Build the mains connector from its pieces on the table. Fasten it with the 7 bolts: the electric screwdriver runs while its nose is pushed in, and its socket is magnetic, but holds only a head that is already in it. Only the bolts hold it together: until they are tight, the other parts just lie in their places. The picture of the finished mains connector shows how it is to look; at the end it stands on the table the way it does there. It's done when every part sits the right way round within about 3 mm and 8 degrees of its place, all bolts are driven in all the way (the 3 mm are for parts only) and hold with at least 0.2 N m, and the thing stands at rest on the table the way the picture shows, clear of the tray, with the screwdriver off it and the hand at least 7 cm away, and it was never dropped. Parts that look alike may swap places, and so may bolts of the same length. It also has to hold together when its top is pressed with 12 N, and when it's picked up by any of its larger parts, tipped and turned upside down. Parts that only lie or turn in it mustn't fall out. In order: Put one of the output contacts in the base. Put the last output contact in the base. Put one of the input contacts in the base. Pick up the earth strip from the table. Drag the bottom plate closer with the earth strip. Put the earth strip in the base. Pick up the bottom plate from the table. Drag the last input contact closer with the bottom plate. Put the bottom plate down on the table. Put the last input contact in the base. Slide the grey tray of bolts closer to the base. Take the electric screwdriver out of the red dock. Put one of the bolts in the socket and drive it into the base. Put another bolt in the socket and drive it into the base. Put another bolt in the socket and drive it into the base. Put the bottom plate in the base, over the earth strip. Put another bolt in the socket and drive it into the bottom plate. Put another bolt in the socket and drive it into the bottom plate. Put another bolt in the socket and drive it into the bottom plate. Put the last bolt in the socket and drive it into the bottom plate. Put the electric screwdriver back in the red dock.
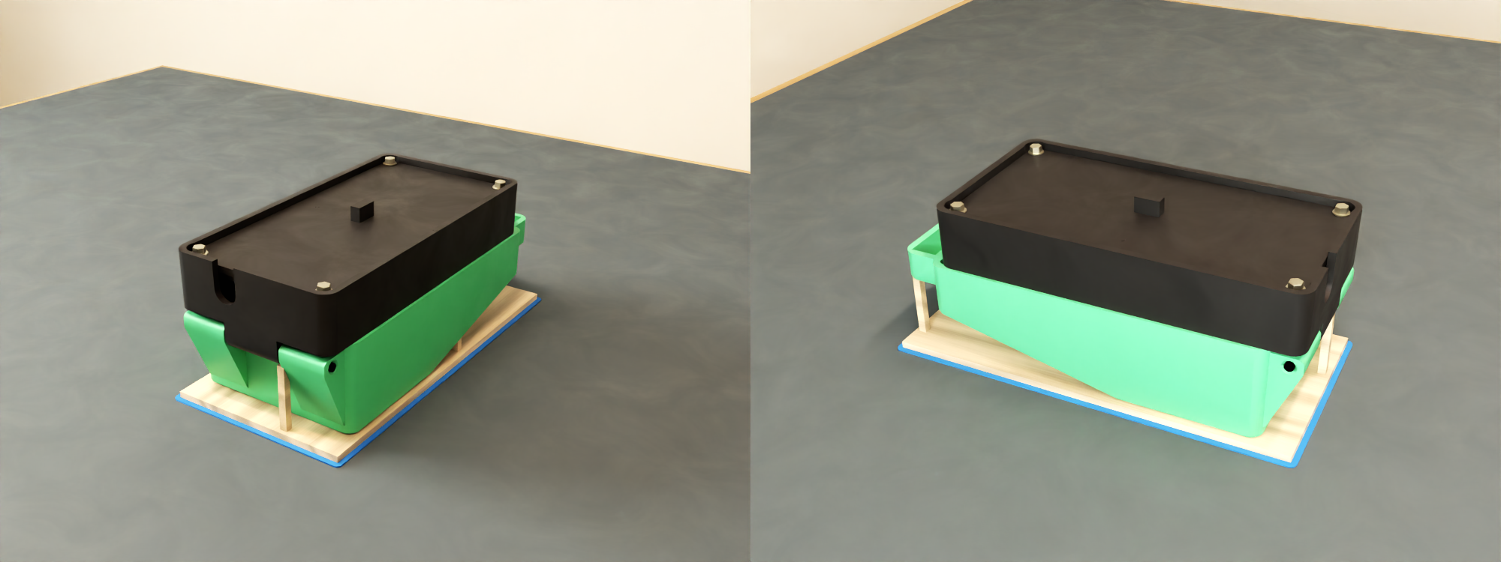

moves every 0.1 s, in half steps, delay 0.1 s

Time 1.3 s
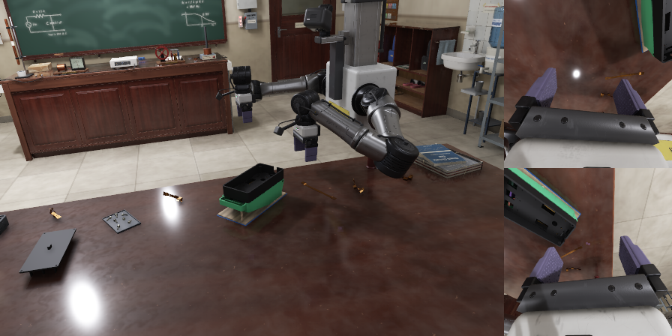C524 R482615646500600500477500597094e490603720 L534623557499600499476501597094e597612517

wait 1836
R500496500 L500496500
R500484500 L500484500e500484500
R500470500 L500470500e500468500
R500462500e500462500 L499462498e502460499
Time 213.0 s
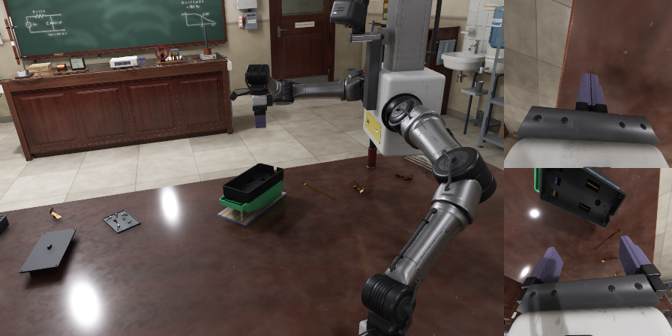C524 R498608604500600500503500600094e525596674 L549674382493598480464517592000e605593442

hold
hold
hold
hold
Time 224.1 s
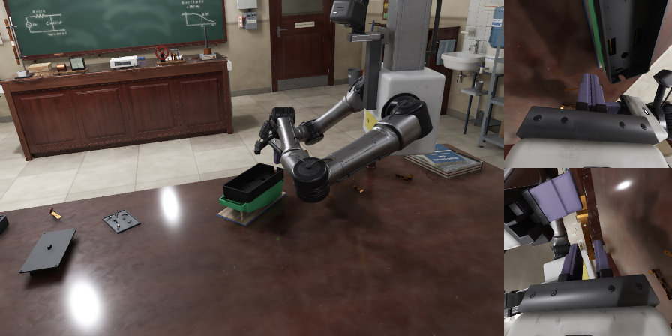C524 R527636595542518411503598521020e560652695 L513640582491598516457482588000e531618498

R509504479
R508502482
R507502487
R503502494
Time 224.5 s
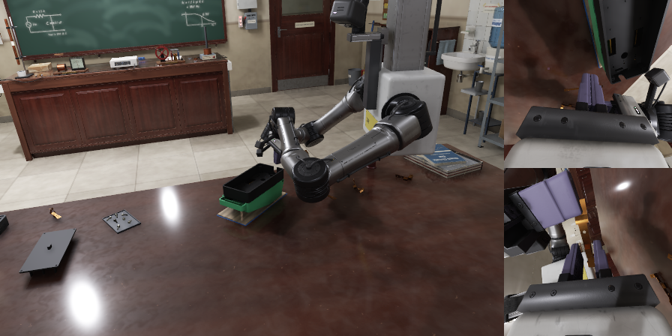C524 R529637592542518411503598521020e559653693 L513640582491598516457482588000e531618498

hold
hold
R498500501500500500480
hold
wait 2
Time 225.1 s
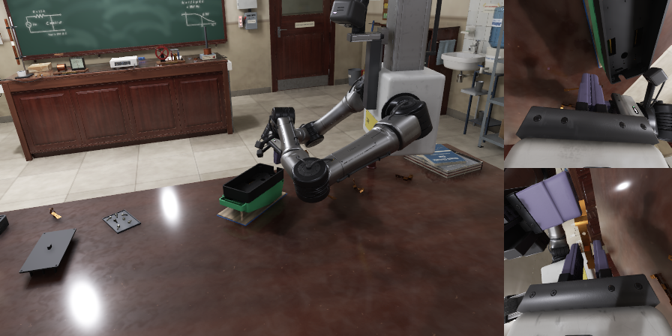C524 R529637591542518411503598521020e559653693 L513640582491598516457482588000e531618498

hold
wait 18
L500500500500500500514
hold
hold
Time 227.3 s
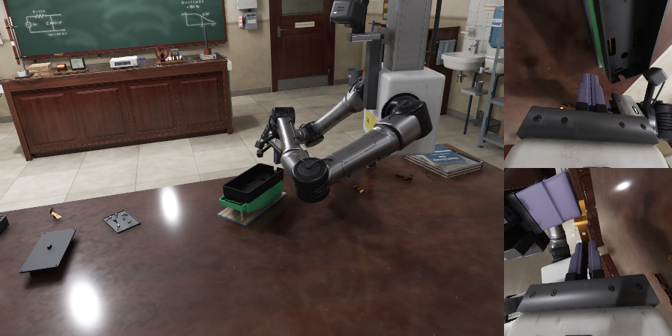C524 R529637591542518411503598521007e559653693 L513640582491598516457482588000e531618498

hold
hold
hold
hold
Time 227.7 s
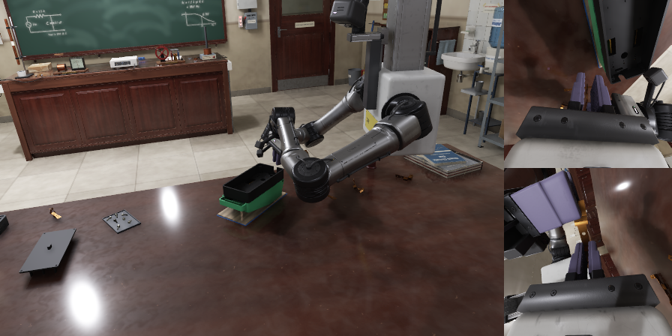C524 R529637591542518411503598521007e559653693 L513640582491598516457482588014e531618498

L501490497
L502476495
L502454492e492466493
L506436490e488436486
R495502498502498503500 L504448491
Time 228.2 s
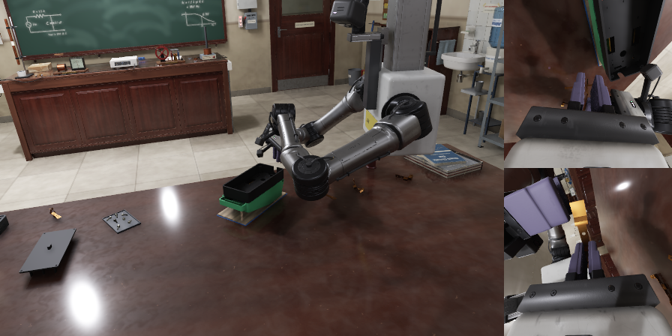C524 R529637592542518411503598521007e559653693 L514635582490598516457482588014e530615497

R487504501507496508500 L503476496
R477506504514494513500 L500494500
R467508507521492518500 L501494502
R458512507526488522500 L500492500
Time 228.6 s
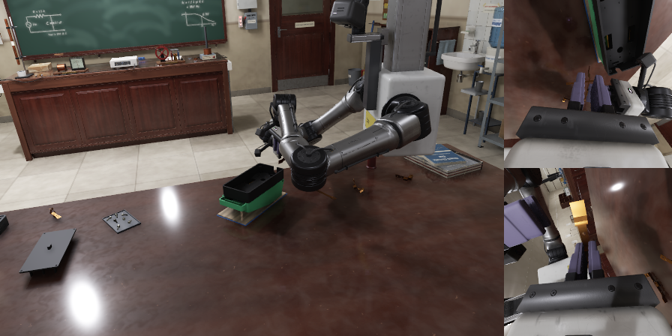C524 R527638592543525413497597526007e556651692 L515628580491598516457482588014e529608496

R456512507527486524500 L499492498
R456512507527486524500 L501492497
R454512508528488526500 L501492497
R454512508526488527500 L502490499
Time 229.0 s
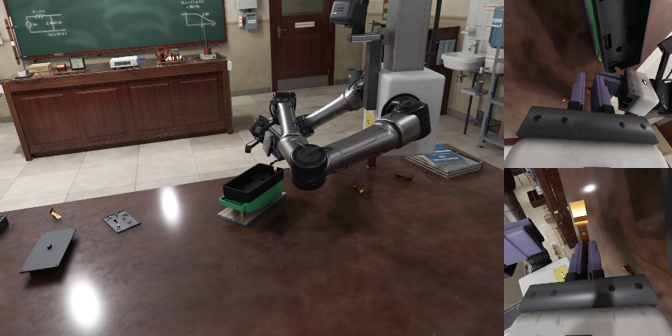C524 R518640593545548424478588542007e546642689 L515626580491598516457482588014e529607496

R454512508525488525500 L500490500
R452512509527488524500 L500492500
R452510509528486526500 L502492499
R454510508528486526500 L501492497
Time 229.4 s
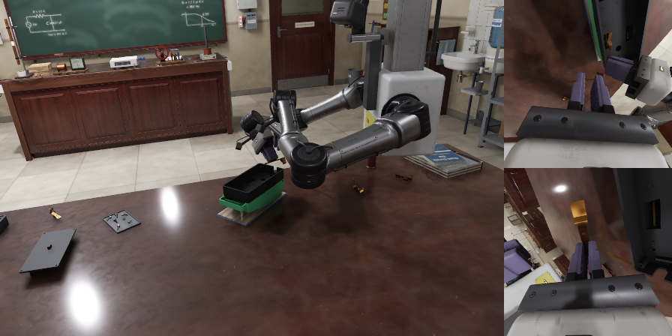C524 R508643595540569440459573555007e538632684 L515624580490598516457482588014e528606496

R454510508527488524500 L501492497
R454508508527488524500 L502492499e500484496
R453508510528488526500 L500492500e499476494
R451508511526486527500 L499492498e501474493
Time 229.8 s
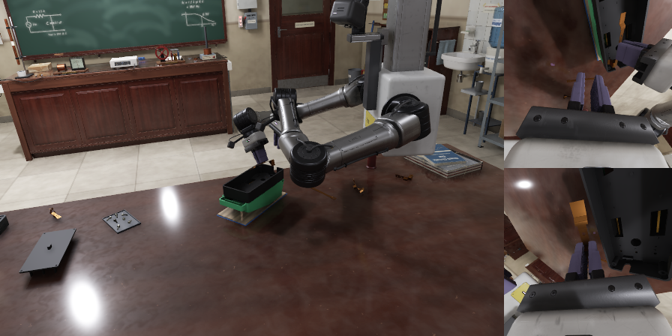C524 R498645597531586459442552563007e532623679 L515622580491598516457482588014e528604496

R451510511525486525500 L501492497
R452508509527488524500 L502490499e502482495
R452510509528488526500 L501494497
R452514509525488525500 L501492497
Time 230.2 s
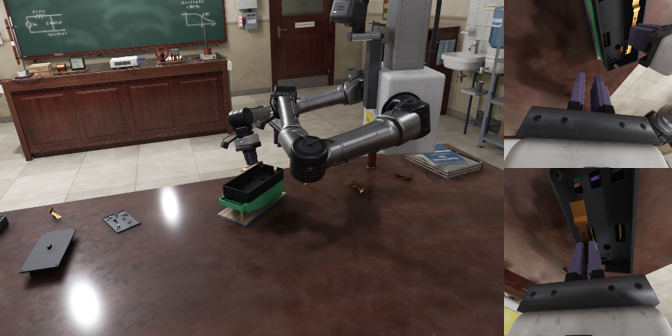C524 R487648599518596479428527564007e528615673 L515620579491598516457482588014e528600495

R455526509524488523500 L500492500
R465538508519492517500 L501490502
R477546504511494512500 L502492499
R489544501506496506500 L501494497
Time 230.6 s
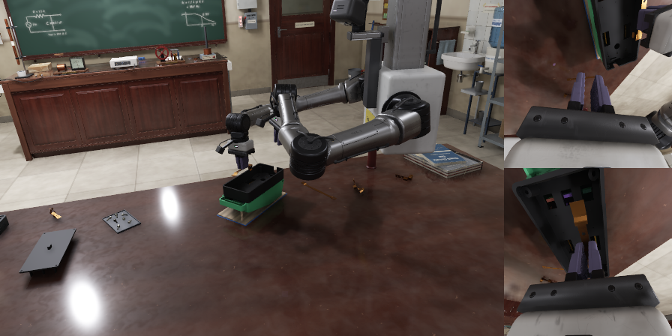C524 R477654601502600498420503560007e526612666 L515618579491598516457482588014e528598495

R497532499
R500518500 L500498500
R500506500
hold
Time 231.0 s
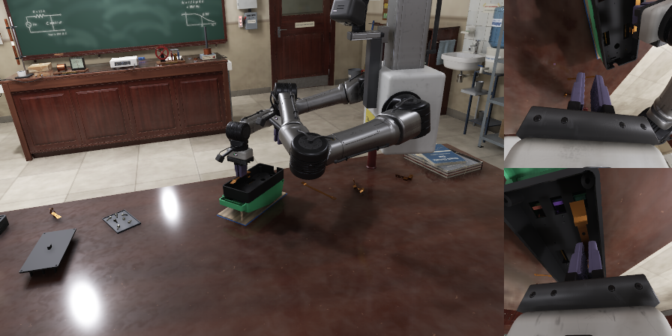C524 R477660601500600500419500559007e527614665 L515618579491598516457482588014e528598494

hold
hold
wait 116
R500506500
R499512498
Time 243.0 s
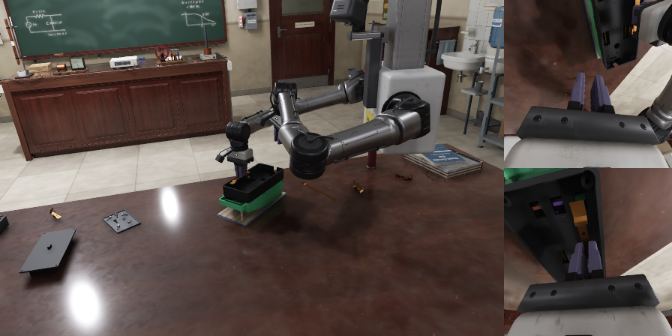C524 R476660601500600499420501559007e527614665 L515618579491598516457482588014e528598494

R501524497
R500534496
R499538498
R499534498500502500500
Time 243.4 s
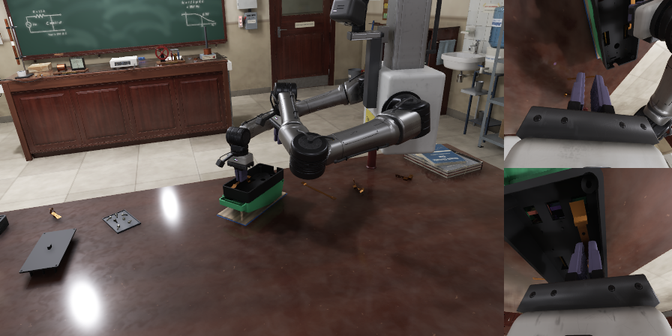C524 R476666600501600499420501559007e527617664 L515618579491598516457482588014e528598494

R499522498
R500514500
R501508502
R501506502
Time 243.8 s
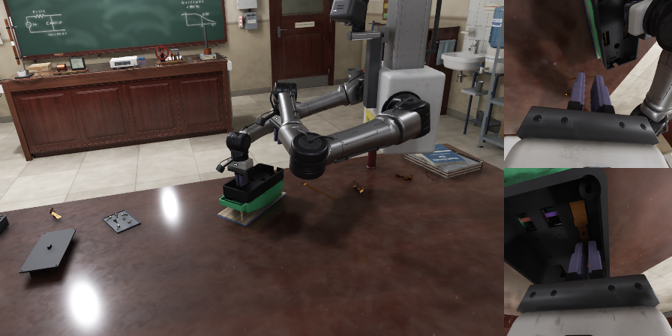C524 R476670600501600499420501560007e528619663 L515618579491598516457482588014e528598494

R502504499500498500500
R503504498500494500500
R503502496500496500500
R498502497500502500500
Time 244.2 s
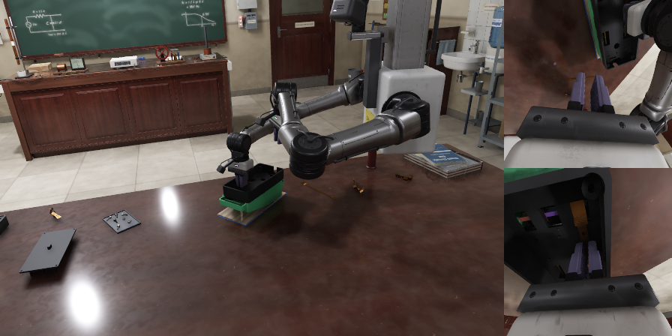C524 R476671600500600499419500558007e528620664 L515618579490598516457482588014e528598494

R496502497500504500500
R497502502500506500500
R497502504
R501502506
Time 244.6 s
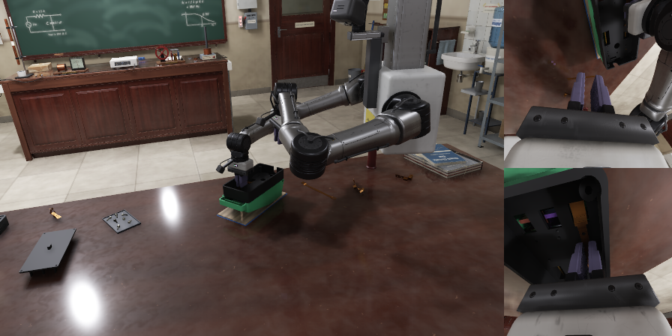C524 R476671600500600499420501561007e528620663 L515618579491598516457482588014e528598494

R503502505
R505502504502498499500
R505502502502496499500
R504502500502496499500
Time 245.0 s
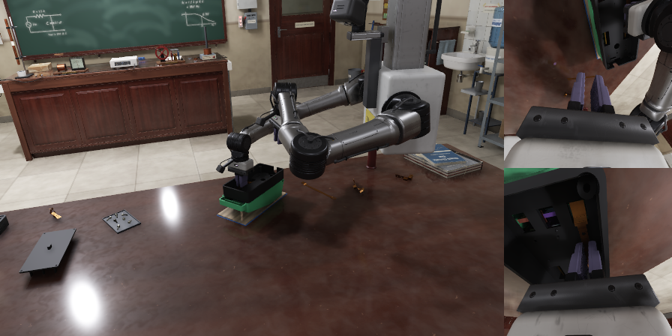C524 R476671600500600499420500560007e528620664 L515618579490598516457482588014e528598494

R502502499
R499502498
R497502499499502498500
hold
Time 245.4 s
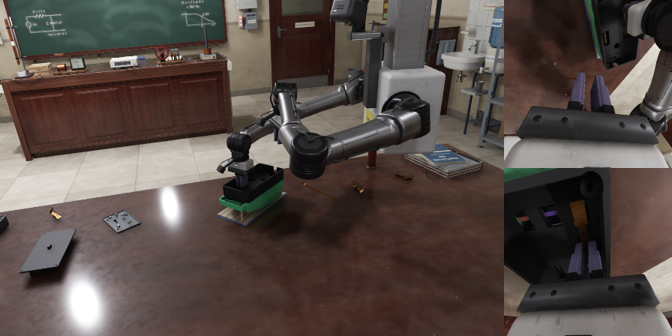C524 R476671600500600499419500559007e528620664 L515618579491598516457482588014e528598494

R498502501500502500500
R499502503
R501504502
R503506501
R503508501
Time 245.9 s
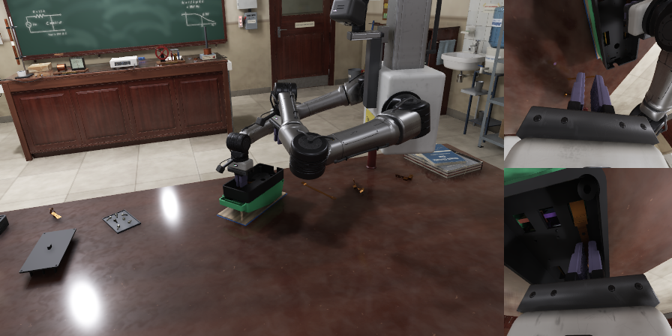C524 R476671600500600499420501560007e528620664 L515618579491598516457482588014e528598494

R503510501
hold
hold
R503508501
R503506501
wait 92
R503504501
R503504501497498499500
R502502499496500497500
R499504498
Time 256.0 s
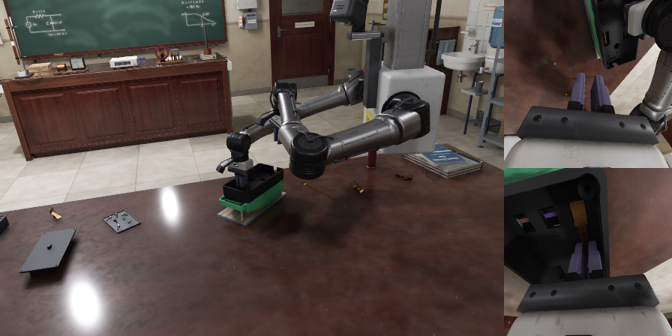C524 R476671600500600498420502560007e528620664 L515618579491598516457482588014e528598494

hold
R500502496500498500500
R503498496500496500500
R506498499498496501500
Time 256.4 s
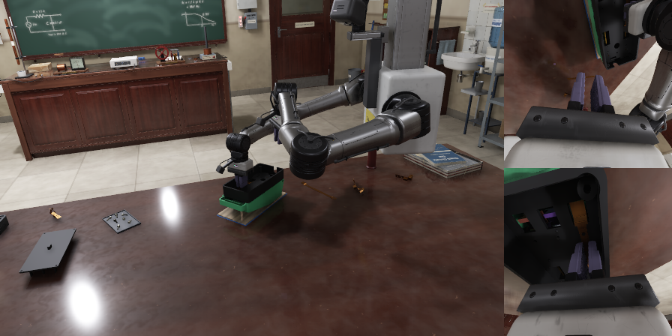C524 R476671600501600498420502560007e528620663 L515618579491598516457482588014e528598494

R505498502
R505498502499500498500
R504498503501502497500
R502498503502504499500
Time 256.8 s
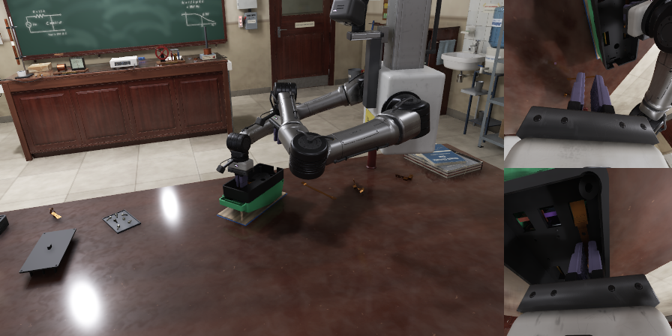C524 R476671600501600497419502559007e529621664 L515618579490598516457482588014e528598494

R499500503
R500500500
R499500498500500500500
R501498497500498500500
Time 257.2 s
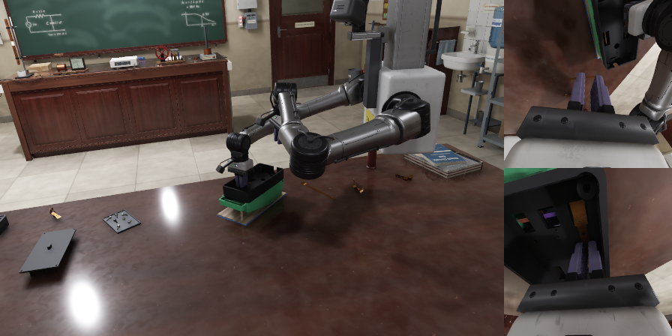C524 R476671600501600498420502560007e528620664 L515618579491598516457482588014e528598494

R501498497500496500500
R502498499
R504500500
R504500503 L500500500
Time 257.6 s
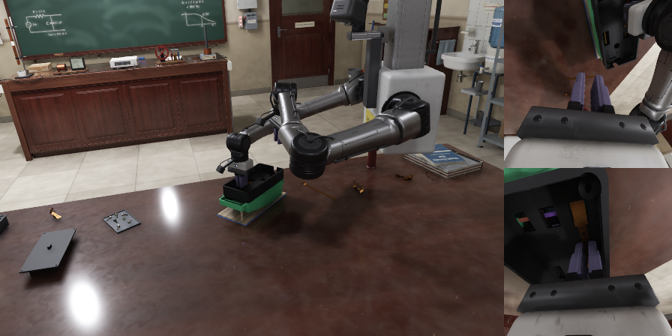C524 R476671600501600498420502559007e528620664 L515618579491598516457482588014e528598494

R503502501499500498500
hold
R502504499
R502506499500500500500
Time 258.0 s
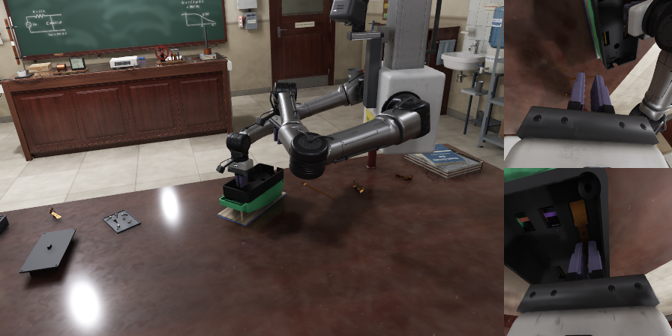C524 R476671600501600497420502560007e529621664 L515618579491598516457482588014e528598494

R502506499
hold
R502504499
R502502499
R502500499
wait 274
R500500500500500500514
R500500500500500500507
hold
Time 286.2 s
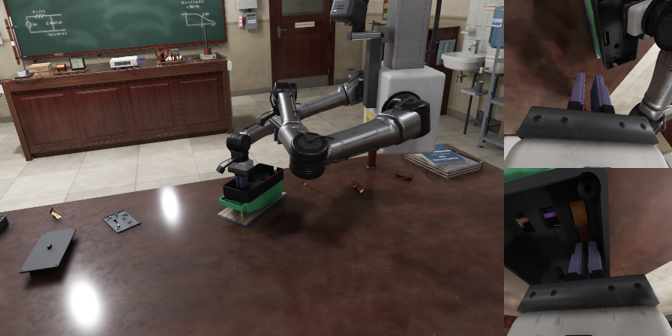C524 R476671600501600497420502560007e529621664 L515618579491598516457482588014e528598494

hold
hold
hold
R500496500
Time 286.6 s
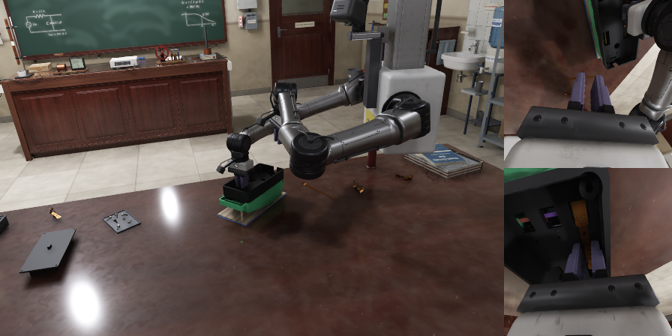C524 R476671600501600497420502560014e529621664 L515618579491598516457482588014e528598494

R500490500
R500478500
R500460500
R500444500e491468508
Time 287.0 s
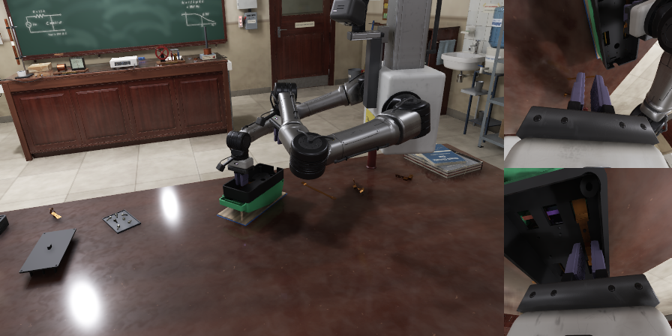C524 R476666600501600497420502560014e528619665 L515618579491598516457482588014e528598494

R500434500
R500438500
R502452499
R502472499
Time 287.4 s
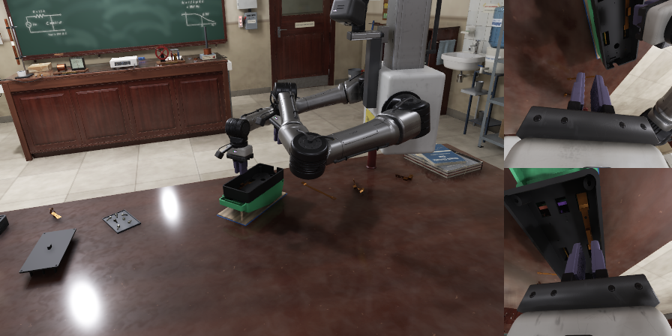C524 R476655600501600497420502560014e526613666 L515618579491598516457482588014e528598494

R500488500
hold
hold
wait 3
B501498504
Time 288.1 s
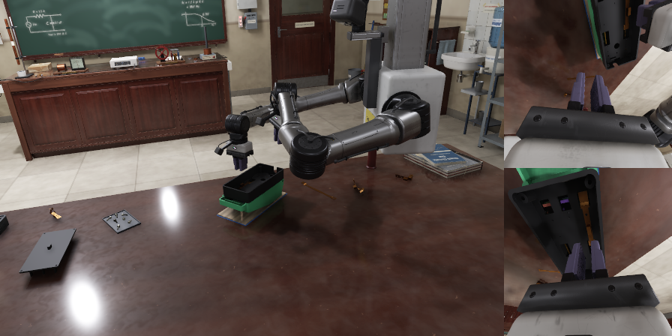C524 R477653600501600497420502560014e526611666 L515618579491598516457482588014e528598494

B502495511
B502492518
B502490524
B503487530
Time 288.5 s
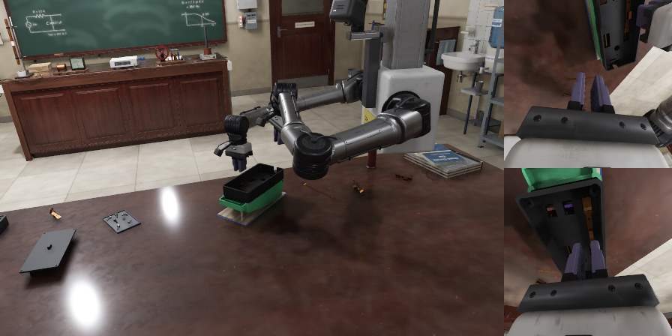C524 R476652597501600498418502557014e524611665 L515618577490598515453482587014e531598494

B504483537
B504479543
B504475549
B504472554
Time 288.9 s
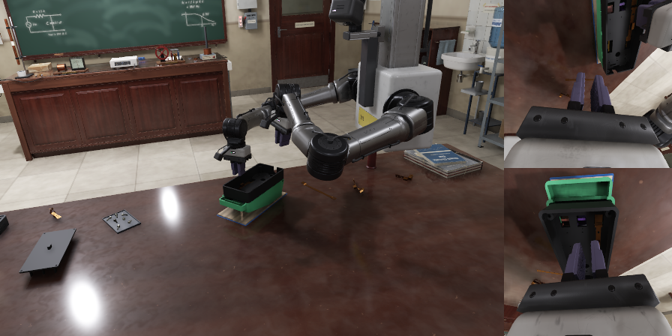C524 R475652588501600498412502547014e515611661 L516618572488598514444482581014e540598491

R500500500 B503469559
B502465564
B500461569
B498458573
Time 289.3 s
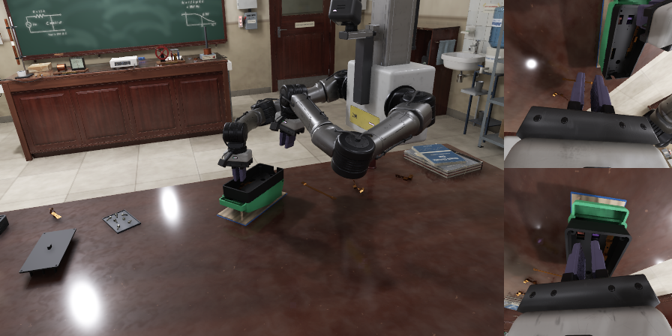C524 R477653575502600498405502530014e504611654 L520618567486598512430482569014e558598492

B496455576
B493452579
B489450581
B485449583
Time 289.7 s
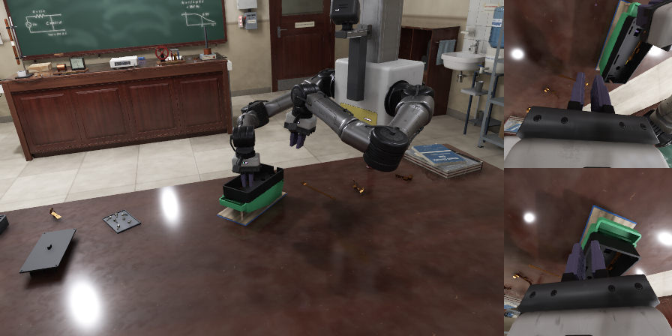C524 R485652563502600498400502508014e493611646 L529618566484598508416482552014e582598499

B482448586
B479448587
B475449587
B472451586
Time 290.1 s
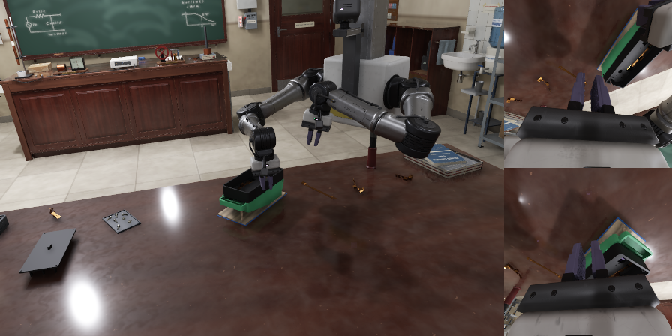C524 R505652555502600499402502479014e489611636 L547618571482598503405482526014e619598525

B469453586
B467456585
B465460584
B464464581
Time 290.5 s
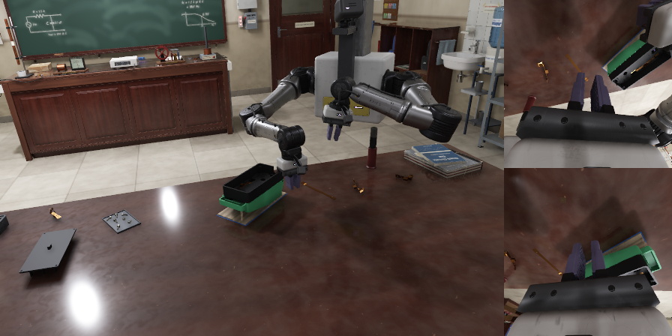C524 R530653556503600500411502455014e494611630 L566618581482598499402482501014e648598555

B464468578
B465472575
B466476572
B467479568
